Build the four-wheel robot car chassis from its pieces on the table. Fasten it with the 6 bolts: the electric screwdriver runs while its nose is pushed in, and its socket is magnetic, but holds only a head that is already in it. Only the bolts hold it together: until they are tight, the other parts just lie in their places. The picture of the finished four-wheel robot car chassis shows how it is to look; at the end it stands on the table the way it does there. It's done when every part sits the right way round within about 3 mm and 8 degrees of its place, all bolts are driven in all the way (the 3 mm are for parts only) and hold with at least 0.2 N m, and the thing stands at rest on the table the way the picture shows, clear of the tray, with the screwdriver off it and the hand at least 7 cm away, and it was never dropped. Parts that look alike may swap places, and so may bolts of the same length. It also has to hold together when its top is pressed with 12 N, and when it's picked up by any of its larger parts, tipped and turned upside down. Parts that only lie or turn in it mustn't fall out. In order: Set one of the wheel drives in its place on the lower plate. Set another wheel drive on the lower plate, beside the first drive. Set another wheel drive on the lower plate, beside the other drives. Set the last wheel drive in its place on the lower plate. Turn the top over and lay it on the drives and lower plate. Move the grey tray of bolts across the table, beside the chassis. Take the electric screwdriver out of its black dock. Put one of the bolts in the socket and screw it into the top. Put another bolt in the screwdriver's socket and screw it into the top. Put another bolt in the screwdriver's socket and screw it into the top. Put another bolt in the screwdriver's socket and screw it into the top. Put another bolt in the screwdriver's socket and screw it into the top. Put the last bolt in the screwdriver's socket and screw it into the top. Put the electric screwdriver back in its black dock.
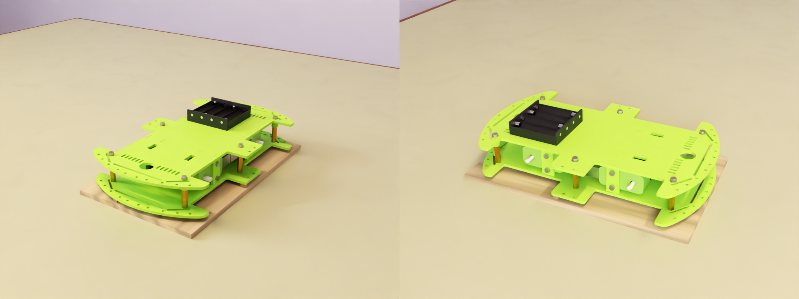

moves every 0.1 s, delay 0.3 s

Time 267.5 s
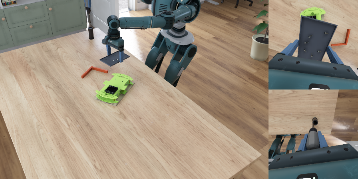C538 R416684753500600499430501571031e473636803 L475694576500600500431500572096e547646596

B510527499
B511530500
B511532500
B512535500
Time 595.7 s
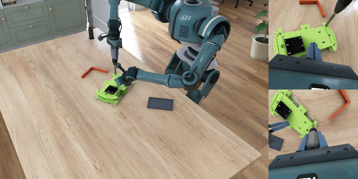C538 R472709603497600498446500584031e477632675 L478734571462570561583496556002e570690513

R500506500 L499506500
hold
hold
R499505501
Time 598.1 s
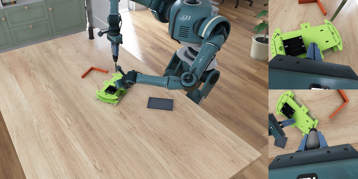C538 R474700600499600496450503587031e479628675 L477739571461569561584500554002e570693516

R539492454488522485500 L534492477498501498500
R537493455489522484500 L538494474498501498500
R534495460491520485500 L540495473498500498500
R529499465493516487500e501502481 L542497472498500498500
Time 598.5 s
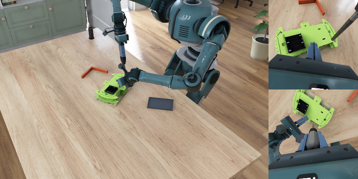C538 R488695583509597480478522595031e478627668 L483734567461570560584500554002e575690510

R522502474494511491500 L542498472498500498500e540487482
R512505485497506495500 L539497474498501498500
R505505493 L533496478
L525498485499501499500
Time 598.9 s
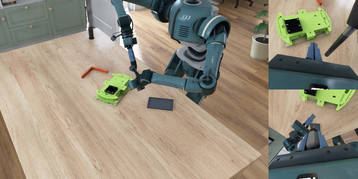C538 R502694566521590463511536593031e478628659 L500732555463573557584500554002e591687501

L514498491499500499500
R500499501499500500500
hold
hold
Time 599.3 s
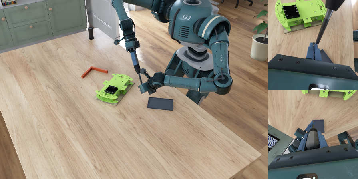C538 R505695561523588459518538591031e478629655 L513730545464575556584500554002e605682496

hold
hold
hold
hold
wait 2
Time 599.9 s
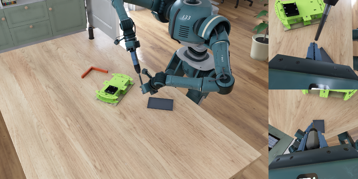C538 R505695561523588458518538591031e478629656 L515730545465576555584500554002e606681495

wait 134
L501497501501500500500
L502493502502499499500
L501491502502499499500
L500491502
L499494502
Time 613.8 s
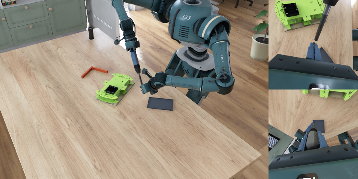C538 R505695561523588458518538591031e478629656 L515730545465575555584500554002e606681495

L498496502
hold
L498498503
L498499503
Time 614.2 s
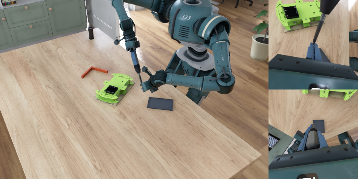C538 R505695561523588458518538591031e478629656 L515727545465575556584498555002e606680495

L498500503
L499499501497500498500
L500498500492500495500
L501497499488500492500
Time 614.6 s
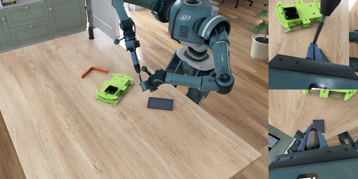C538 R505695561523588458518538591031e478629656 L514726546466575556584498554002e605680495

L501497499487500492500
R500501499497491504500 L500497500491500494500
R500501499493476511500 L500498501496500497500
R501501500490466515500 L499499502
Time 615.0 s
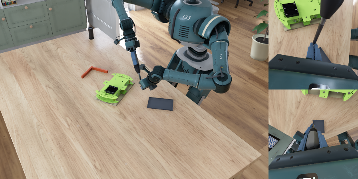C538 R505695561523588459518538591031e478629656 L514726546471583548584498555002e601678495

R501501500489463516500
R501501500489462517500 L499499502
R501501500489463516500 L499500502
R501501500489463517500
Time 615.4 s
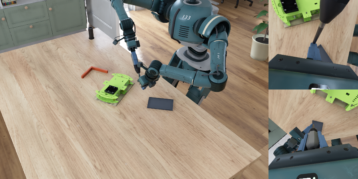C538 R505695562522588459486545588031e477631656 L515726546476589540584498555000e597677495

R501500500489463517500 L498500501
R501500500491469514500e499505500 L498499501
R501500500494477510500 L498500501
R501500500496487505500
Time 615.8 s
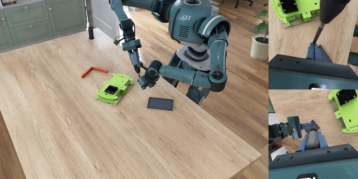C538 R505696562523588458432545558031e476636657 L514726547476588540584498555001e596677495

hold
R501500500499499500500
hold
hold
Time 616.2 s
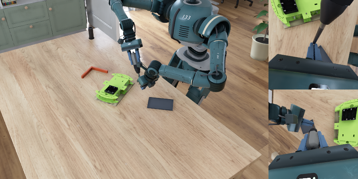C538 R505696562523588458410536527031e476637657 L514726547476588540584498555002e596677495

R501500500500500499500
hold
hold
hold
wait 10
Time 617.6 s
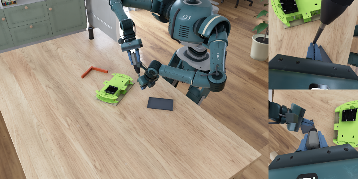C538 R505696562522588458410535526031e476637658 L514726547476588540584498555002e596677495

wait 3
L500500500500500501515
L500500500500500501508
hold
R500499499 L500500501
L500500500
R499496500 L502497497
R498493501 L505493494
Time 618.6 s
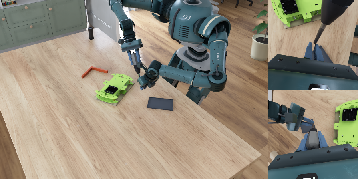C538 R505696562523588458410536526031e476638657 L514726547475588540584499555010e596677495

R494490502501502500500 L506492492
R488490501504505500500 L506493492
R478494493509511501500 L504496495
R468500485514516502500
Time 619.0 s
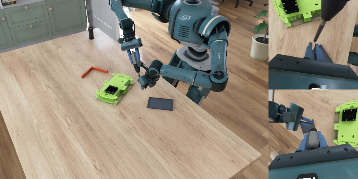C538 R504694562523588458410536526031e476637658 L515724545475588540584499555010e597676495

R462505479517521503500
R459506477518524504500 L500500500
R458506476518526506500
R460507478516525507500
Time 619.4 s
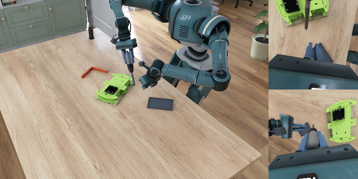C538 R494693559515594469416529547031e477634652 L516723543475588540584499555010e600675494

R468509482512520507500
R476511488509515505500
R486511494505509503500
R495510498
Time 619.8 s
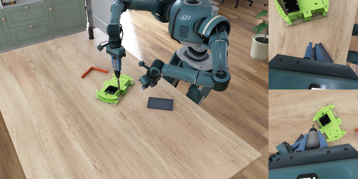C538 R477696550501600491438508578031e485633630 L516723543475588540584499555010e599675494

hold
R500501501500500501500
hold
hold
